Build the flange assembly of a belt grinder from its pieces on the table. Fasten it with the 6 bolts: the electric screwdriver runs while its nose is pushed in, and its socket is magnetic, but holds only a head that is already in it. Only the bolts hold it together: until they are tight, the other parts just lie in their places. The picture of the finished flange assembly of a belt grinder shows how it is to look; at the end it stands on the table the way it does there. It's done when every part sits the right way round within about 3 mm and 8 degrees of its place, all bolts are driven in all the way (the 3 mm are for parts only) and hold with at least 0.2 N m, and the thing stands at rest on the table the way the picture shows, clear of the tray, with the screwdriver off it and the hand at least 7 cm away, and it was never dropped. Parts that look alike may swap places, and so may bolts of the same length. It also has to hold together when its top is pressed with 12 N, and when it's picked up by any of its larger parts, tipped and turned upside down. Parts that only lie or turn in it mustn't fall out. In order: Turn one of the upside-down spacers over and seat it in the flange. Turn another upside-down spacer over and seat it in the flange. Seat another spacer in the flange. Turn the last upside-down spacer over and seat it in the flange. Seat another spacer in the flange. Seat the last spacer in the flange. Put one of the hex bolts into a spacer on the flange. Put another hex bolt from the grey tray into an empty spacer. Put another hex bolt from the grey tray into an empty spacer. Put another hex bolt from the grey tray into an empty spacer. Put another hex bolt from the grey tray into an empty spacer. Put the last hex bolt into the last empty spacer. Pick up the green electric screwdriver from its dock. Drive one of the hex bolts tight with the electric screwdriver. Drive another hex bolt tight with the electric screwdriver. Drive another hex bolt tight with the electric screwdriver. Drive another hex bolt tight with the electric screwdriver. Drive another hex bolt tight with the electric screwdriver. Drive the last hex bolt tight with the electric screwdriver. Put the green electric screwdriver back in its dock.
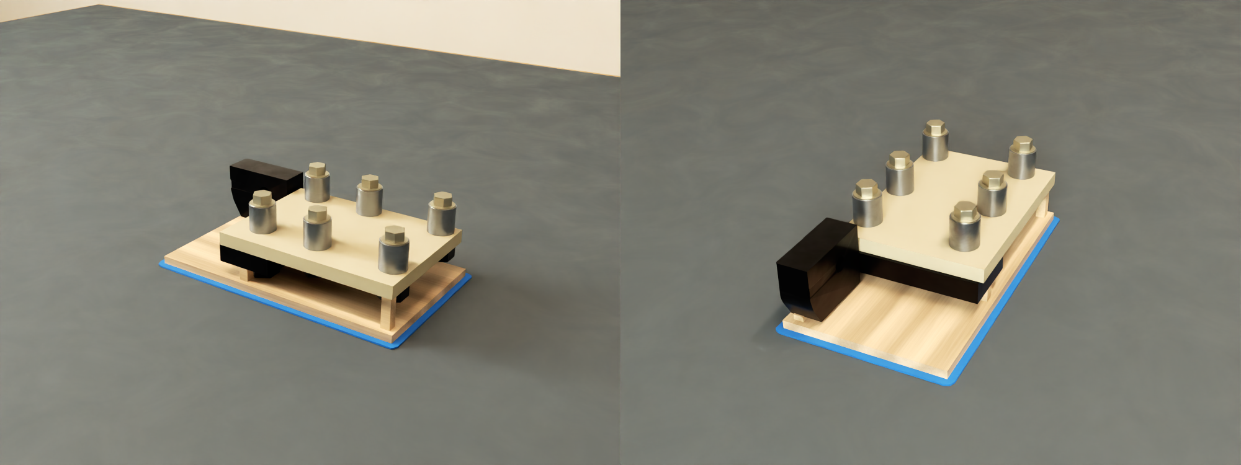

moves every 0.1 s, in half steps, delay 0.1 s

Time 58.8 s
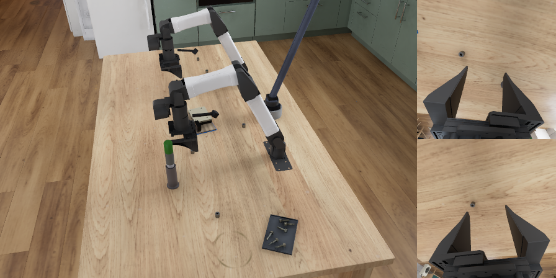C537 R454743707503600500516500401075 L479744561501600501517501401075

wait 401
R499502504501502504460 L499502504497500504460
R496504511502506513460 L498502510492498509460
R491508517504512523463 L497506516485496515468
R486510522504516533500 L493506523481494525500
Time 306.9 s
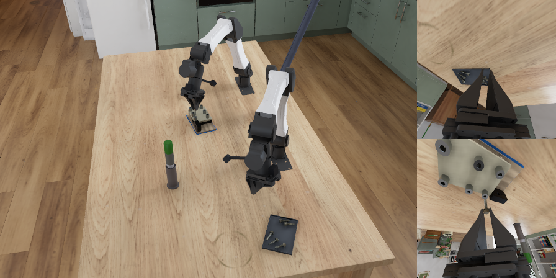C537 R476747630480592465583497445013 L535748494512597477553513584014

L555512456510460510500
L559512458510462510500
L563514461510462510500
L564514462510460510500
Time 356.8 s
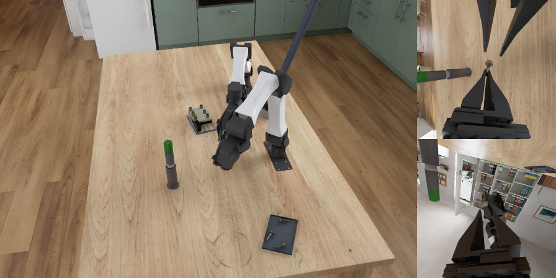C537 R504732551481507402590541485023 L500738542452577541583555493005

R488522477
R488522477504498501500
R489520482
R492516486
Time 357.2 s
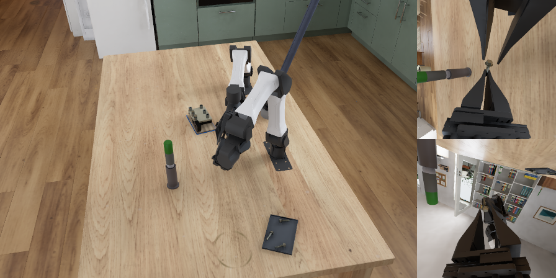C537 R502733547481508402590541486023 L500738542452577541583555493005

R494516491
hold
hold
R496514497504500501486
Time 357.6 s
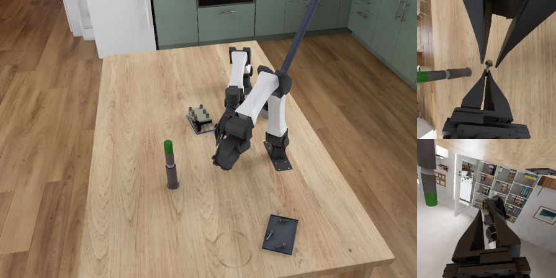C537 R502733546481507402590541486023 L500738542452577541583555493005

hold
hold
R498516498
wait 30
L497494506502500502514
L497494506502500502513
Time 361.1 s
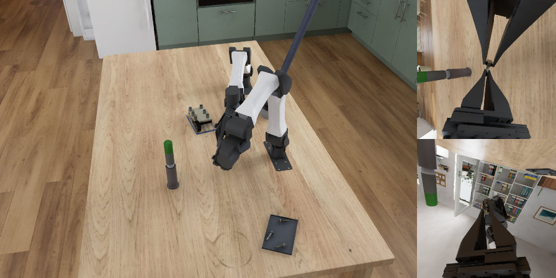C537 R502733546481507402590541486014 L500738542452577541583555493005

hold
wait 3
L497494504
L505488487500498500500
L514480462500498498500
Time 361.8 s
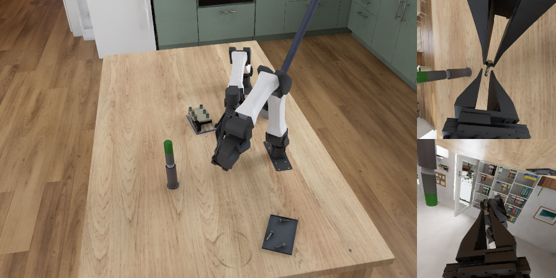C537 R502733546481507402590541486014 L501737541452577541583555493018

L519480443500490492500
R498514500 L525490436503480486500
R497502516504502499500 L528502442504472480500
R495486538507504495500 L527512446504468478500
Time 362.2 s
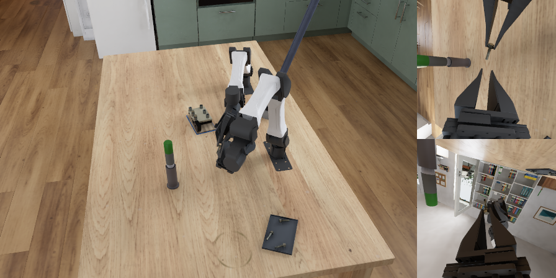C537 R502733546481508402590541485014 L505734530453580537587549503018

R485488556514506491500 L526516450502466478500
R471490564521506486500 L526518450502464478500
R460492568524510482500 L526518448502464478500
R456494571524512480500 L526518448502464480500
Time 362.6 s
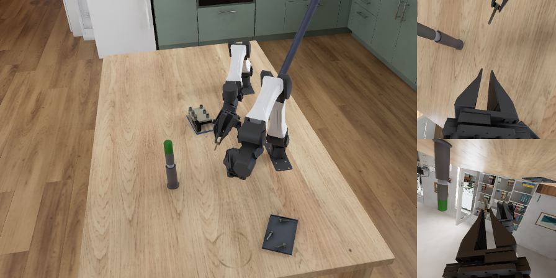C537 R498736556479522405592536488014 L509737523457586529590538522018

R458500578527514479500 L528520450502462480500
R464506583527514479500 L528520450502462480500
R469508588527514477500 L530522451504462480500
R472508590527514477500 L532522451503462482500
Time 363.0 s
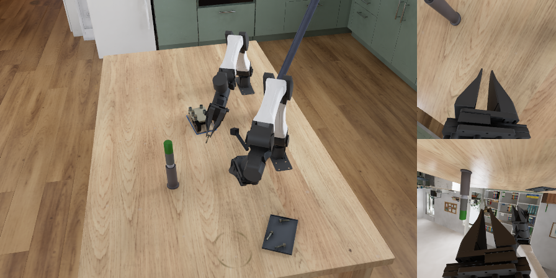C537 R490738570474541413595526484014 L514740514462590520586526544018

R476506593527516477500 L536520452501462482500
R481504598527516477500 L536518452501462482500
R486502601527516477500 L537518454501462482500
R490500604525518476500 L540520453501460482500
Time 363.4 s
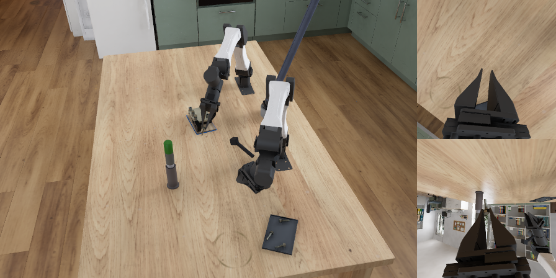C537 R485741590474564427596514477014 L522744505470594513573514567018

R496496605525518476500 L542520453499460484500
R500494606523518476500 L544520453501460484500
R506492605523518476500 L547520456501462484500
R512492608523520476500 L549520459501460484500
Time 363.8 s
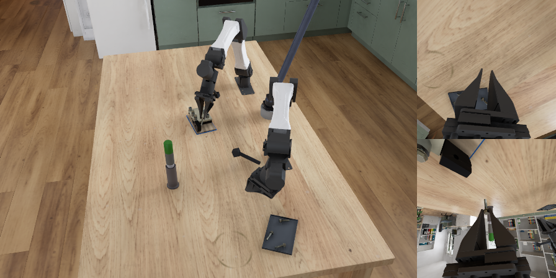C537 R484742610477579443594504467014 L530747497477597506554507584018

R517494603523520478500 L549516459499460484500
R520496598520518479500 L551516459499460485500
R520500587518516481500 L553516459501460486500
R520506577516516483500 L555516460499460485500
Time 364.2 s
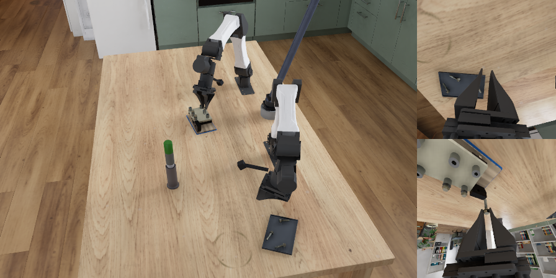C537 R487742626482588456590497457014 L538749491485599502535504594018

R514514554511512488500 L556516462499460485500
R507520528 L558516464499460485500
R502520509 L559518469499460485500
R502516502500502500500 L559520471499462485500
